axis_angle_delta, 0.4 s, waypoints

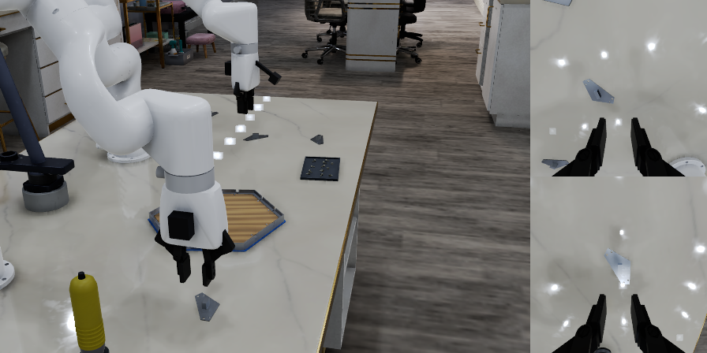R 499 -346 94, 0 0 -100, 100 -4 0, 32. L 356 499 120, -1 0 -100, -16 -99 1, 32. Camera 814 -1153 620, -22 89 -39, 97 23 -2

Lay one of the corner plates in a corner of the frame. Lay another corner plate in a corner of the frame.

right position: 0.1 0.0 -0.6; rotation: -0.30 -0.36 -0.88 0.5
left position: 0.0 4.3 -3.0; rotation: 0.01 -0.01 1.00 20.3
